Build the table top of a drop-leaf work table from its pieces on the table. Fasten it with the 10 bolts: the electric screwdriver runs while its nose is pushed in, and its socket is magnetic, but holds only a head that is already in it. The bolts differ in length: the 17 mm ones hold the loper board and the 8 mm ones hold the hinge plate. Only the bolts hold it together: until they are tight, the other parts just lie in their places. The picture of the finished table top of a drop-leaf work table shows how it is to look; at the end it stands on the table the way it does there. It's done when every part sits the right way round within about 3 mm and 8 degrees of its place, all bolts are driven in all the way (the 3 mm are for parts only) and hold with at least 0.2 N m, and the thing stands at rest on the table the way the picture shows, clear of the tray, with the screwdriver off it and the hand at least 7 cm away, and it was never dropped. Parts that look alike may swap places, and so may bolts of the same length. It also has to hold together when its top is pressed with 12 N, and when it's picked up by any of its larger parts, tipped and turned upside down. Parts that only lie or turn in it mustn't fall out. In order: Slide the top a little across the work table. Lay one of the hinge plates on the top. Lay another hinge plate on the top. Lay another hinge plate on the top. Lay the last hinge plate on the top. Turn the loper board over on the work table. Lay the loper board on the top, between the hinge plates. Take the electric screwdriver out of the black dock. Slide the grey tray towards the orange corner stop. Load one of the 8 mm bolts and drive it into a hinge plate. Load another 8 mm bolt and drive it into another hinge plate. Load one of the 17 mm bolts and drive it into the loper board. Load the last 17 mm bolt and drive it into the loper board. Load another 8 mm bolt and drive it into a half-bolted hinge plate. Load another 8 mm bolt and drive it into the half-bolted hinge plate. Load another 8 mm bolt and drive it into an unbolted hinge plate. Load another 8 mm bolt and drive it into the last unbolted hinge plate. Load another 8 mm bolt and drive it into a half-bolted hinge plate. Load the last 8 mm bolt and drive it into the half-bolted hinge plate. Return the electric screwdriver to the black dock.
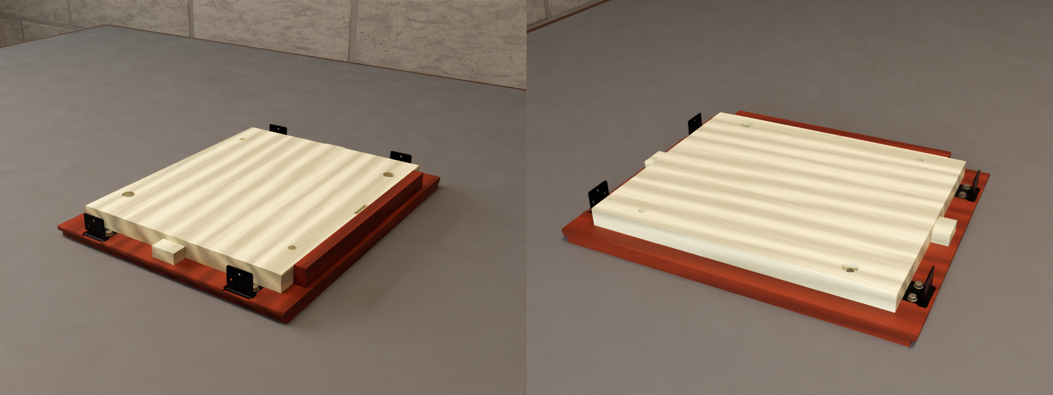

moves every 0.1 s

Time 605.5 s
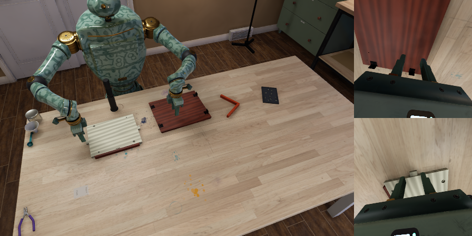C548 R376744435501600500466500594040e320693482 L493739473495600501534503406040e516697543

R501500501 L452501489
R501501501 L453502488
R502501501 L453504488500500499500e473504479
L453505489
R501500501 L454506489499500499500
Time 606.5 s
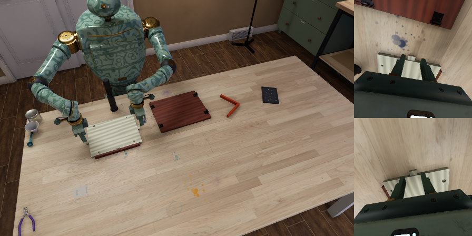C548 R377746435501600500466500594040e321694482 L447745461499600501535501406040e487699523

L488502497
hold
R500499501 L499500500
hold
hold
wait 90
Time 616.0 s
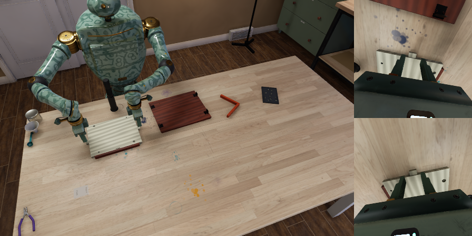C548 R377746435501600500466500594040e321694482 L445746461499600501535501406040e484699522

R499501501 L500500501
R499503500 L500503501
R499508500 L500508501
R498513500e501510503 L500513502
R497515500 L501515502
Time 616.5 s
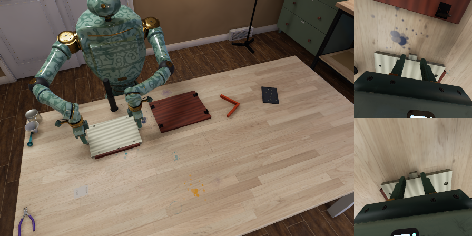C548 R376750435501600500466500594040e321696482 L445750461499600501535501406040e484701523

R498513500 L501514501
R499511501 L500512501
R500509501 L500509501
R500507501 L500507501
R500505500 L500505500
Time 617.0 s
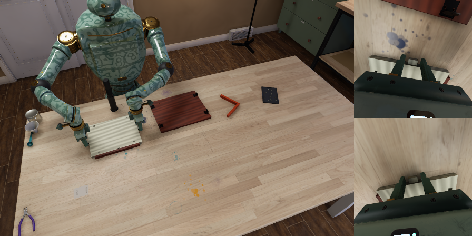C548 R376755435501600500466500594040e321699483 L446756461499600501535501406040e483704524

R501504501 L499504500
R501503501 L498503500
R501501501 L498501500
R501500501 L498500500
R501500501
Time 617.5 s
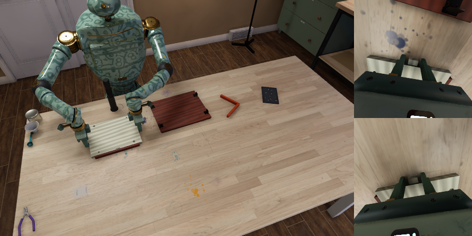C548 R377757435501600500466500594040e322700483 L445757461499600501535501406040e482705524

hold
R500499501499500500460 L500499500500500500461
R500499501
hold
L500499501
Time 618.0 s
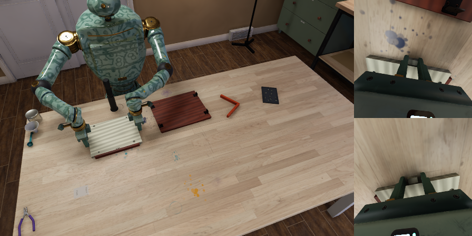C548 R377757436501600499466501594040e322700484 L445757461499600501535501406024e482705524

hold
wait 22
R500498501 L500498501
R500496500 L500496501
R500489500 L500489501
R500481500 L500481501
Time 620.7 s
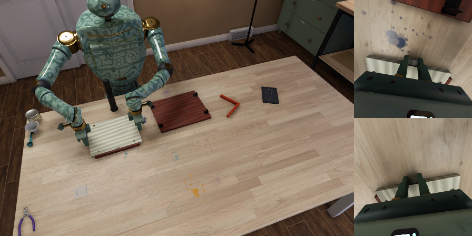C548 R377755435501600499465501594024e321699483 L445756461499600501535501406024e482704523

R500472501 L499472501
R500465501 L499465500
R500461501 L500461500
R501460501 L500461501
R501460501 L500461501
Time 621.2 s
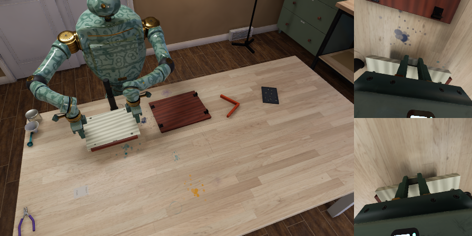C548 R377738435501600499466501594024e320690481 L445738461499600501535501406024e484694521

R500461501501500500500 L500462500
R500461501 L499461500
R500460501 L499460501e500477497
R500461502 L499461502
R500461502 L500461501
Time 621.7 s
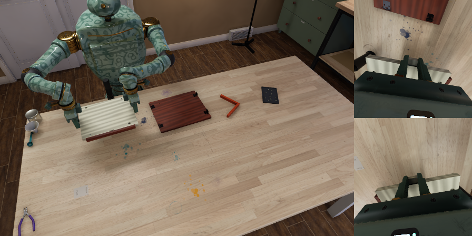C548 R377718435500600499465501594024e321678480 L445718461499600501535501406024e485681519

R500461501 L500461500
R500461501e503472500 L500461500
R498462501 L499462501
R496464502 L497464503
R488471504e493477506 L489471505
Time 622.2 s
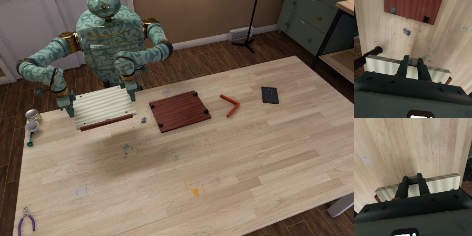C548 R376698436500600500465500594024e322665480 L444699461499600501535501406024e483666519

R479481506 L479481506
R469489508 L469489508
R462495510500501500500 L462496509
R460498512 L461498510
R462498512 L463499510500501500500
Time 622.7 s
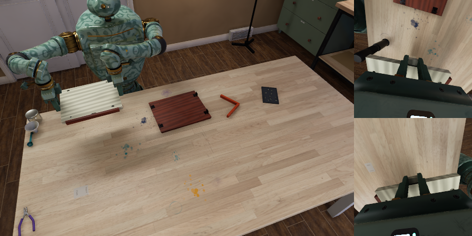C548 R360693440500600499466501594024e308661486 L428694465499600501535501406024e473660517

R470499510 L471499509
R479499507 L480499507
R489499504 L490498504
R496498502 L497498502
hold
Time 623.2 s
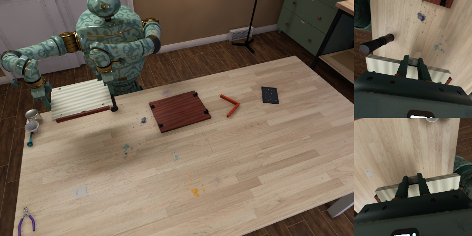C548 R350693442500600499466501594024e301662491 L418694467499600501535501406024e467659517

hold
hold
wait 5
B500504500
B500511500
B500520500
